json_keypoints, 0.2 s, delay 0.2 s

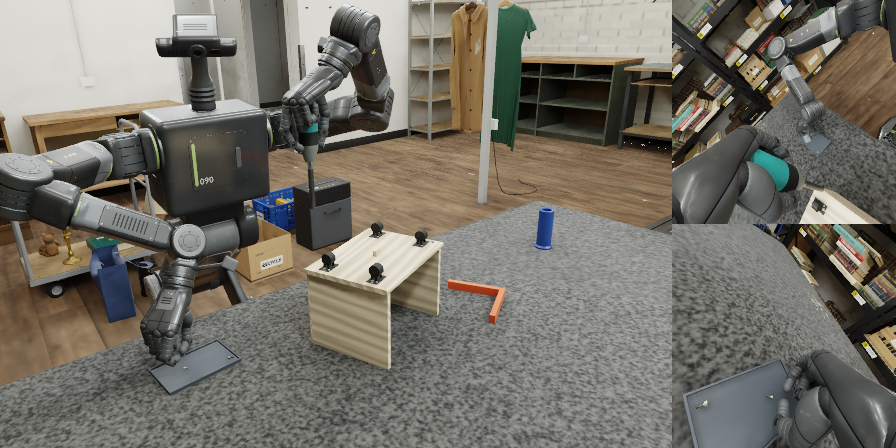R 457 -274 23, -1 0 -100, 65 -76 0, 2, tips 17 35 106, 18 59 108, 7 44 74, -10 41 66, -21 39 59. L 504 10 402, 3 0 -100, 17 99 0, 28, tips 15 -20 124, 24 -63 125, 7 -63 125, -11 -43 56, -22 -42 51. Base. Camera 1324 -484 600, -78 52 -35, 57 82 -4
{"right": {"points": [457.9, -273.4, 142.9, 450.1, -265.5, 22.9, 464.1, -281.9, 22.9], "thumb": [17.1, 34.7, 105.9], "index": [18.4, 59.2, 107.7], "middle": [6.7, 43.6, 74.2], "ring": [-9.7, 40.5, 66.3], "little": [-21.0, 39.3, 59.5]}, "left": {"points": [500.5, 10.9, 521.8, 508.4, 33.9, 401.9, 500.3, -13.0, 401.8], "thumb": [14.7, -20.3, 123.8], "index": [23.7, -62.7, 125.2], "middle": [7.0, -63.2, 125.4], "ring": [-10.6, -43.0, 56.3], "little": [-22.1, -41.6, 50.6]}, "base": [0.0, 0.0, 0.000]}

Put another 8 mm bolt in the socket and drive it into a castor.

{"right": {"points": [458.1, -273.8, 143.0, 450.5, -265.8, 23.0, 464.4, -282.2, 22.9], "thumb": [17.1, 34.5, 105.9], "index": [18.4, 59.1, 107.6], "middle": [6.7, 43.7, 74.3], "ring": [-9.8, 40.7, 66.3], "little": [-20.8, 39.4, 59.6]}, "left": {"points": [500.4, 10.6, 524.0, 506.9, 26.3, 404.1, 501.3, -5.8, 404.0], "thumb": [14.9, -45.4, 116.8], "index": [21.7, -50.8, 121.2], "middle": [6.7, -54.1, 122.1], "ring": [-10.3, -43.1, 56.1], "little": [-21.6, -41.5, 51.0]}, "base": [0.0, 0.1, 0.000]}
